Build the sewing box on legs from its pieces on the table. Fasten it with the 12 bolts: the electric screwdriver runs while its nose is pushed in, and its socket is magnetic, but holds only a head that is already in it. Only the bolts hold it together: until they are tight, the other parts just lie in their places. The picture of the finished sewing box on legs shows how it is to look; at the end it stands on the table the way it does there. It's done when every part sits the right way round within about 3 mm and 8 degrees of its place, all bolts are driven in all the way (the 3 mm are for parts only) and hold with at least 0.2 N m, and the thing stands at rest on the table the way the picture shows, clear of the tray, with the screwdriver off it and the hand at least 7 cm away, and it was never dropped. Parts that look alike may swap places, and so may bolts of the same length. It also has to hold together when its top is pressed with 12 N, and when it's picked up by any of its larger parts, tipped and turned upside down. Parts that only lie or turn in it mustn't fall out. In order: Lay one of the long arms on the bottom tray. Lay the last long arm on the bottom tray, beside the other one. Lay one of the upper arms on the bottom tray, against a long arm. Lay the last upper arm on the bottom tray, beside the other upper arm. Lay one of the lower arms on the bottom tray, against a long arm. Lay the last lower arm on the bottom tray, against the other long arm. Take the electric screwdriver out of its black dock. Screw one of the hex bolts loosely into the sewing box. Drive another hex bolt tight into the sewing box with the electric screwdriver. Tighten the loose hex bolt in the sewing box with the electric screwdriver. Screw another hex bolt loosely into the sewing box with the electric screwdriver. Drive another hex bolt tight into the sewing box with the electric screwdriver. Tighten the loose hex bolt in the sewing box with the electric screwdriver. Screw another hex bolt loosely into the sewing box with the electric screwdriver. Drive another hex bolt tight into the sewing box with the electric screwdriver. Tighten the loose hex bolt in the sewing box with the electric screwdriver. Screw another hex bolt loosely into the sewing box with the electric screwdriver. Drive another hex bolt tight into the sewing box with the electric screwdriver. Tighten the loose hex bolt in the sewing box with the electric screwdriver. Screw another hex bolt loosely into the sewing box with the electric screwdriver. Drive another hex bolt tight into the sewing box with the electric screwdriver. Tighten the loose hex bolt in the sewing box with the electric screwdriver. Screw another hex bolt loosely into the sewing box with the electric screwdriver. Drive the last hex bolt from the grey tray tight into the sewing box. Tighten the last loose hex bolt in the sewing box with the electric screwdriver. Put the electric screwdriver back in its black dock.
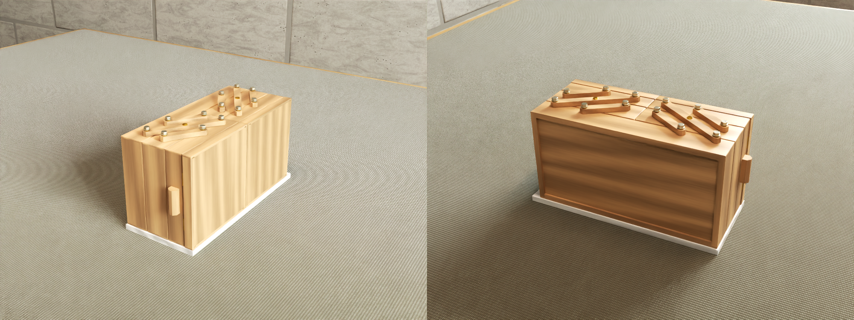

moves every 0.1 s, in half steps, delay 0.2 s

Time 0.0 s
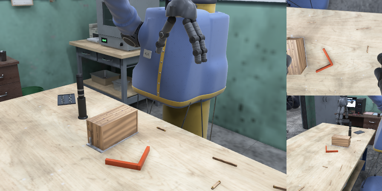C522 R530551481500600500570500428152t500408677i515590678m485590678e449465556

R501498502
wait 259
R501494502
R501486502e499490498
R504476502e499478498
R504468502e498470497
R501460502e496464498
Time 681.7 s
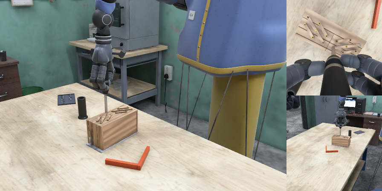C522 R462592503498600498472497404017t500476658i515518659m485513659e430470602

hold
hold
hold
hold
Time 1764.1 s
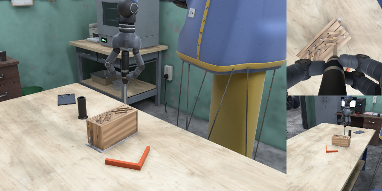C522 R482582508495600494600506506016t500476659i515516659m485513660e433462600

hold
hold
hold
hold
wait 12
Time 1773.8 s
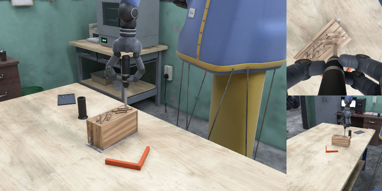C522 R482586509495600494600506506016t500476659i515516659m485513660e432464599

R504500500
R504502500
R504504498
R502502498
hold
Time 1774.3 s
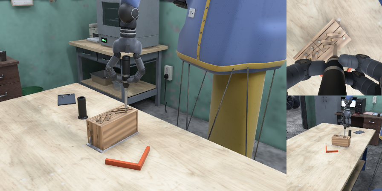C522 R482587509495600494600506506016t500476659i515516659m485513660e432465599

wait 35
Rm500491495
hold
hold
hold
hold
hold
hold
hold
hold
hold
hold
hold
hold
hold
hold
hold
hold
hold
hold
hold
hold
hold
hold
hold
hold
hold
hold
hold
hold
hold
R504498500
R504500500
R504504502
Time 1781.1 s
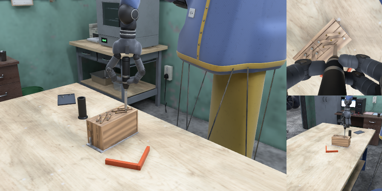C522 R482588509495600494600506506016t500476659i515516659m485513660e432466599

R504504500
R504504498
hold
hold
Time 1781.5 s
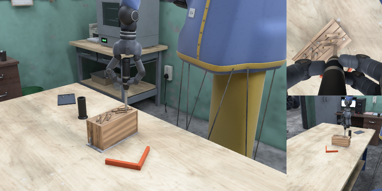C522 R482589509495600494600506505016t500476659i515516659m485513660e432467598

R502498500t500512495
hold
hold
hold
hold
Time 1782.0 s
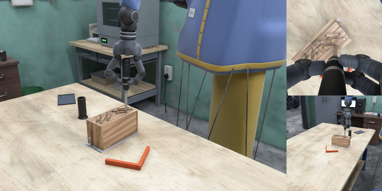C522 R482589509495600494600506506015t500476659i515516658m485513660e432467598

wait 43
Rt500512494
hold
hold
hold
hold
hold
hold
R504500500
R504502500
R502504500
R502506498
R502506498
hold
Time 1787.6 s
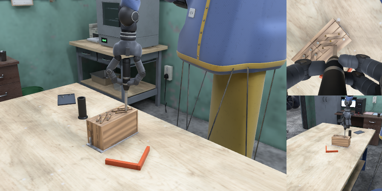C522 R483590509495600494600506505015t500476659i515516658m485513659e432467598

hold
hold
hold
R502504500
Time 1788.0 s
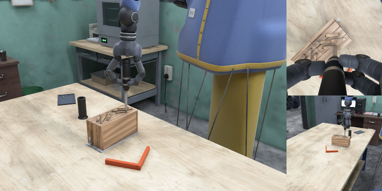C522 R483590509495600494600506506015t500476659i515516658m485513659e432467598

hold
hold
hold
hold
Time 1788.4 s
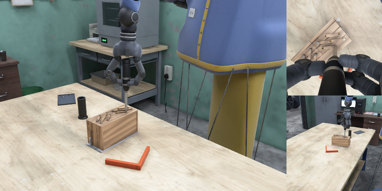C522 R483590509495600494600506506015t500476659i515516658m485513659e432467598

hold
hold
hold
hold
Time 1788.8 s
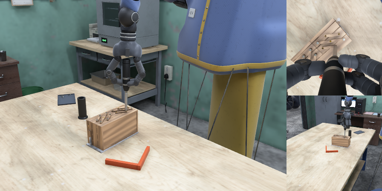C522 R483590509495600494600505506015t500476659i515516658m485513659e431467598

hold
hold
hold
hold
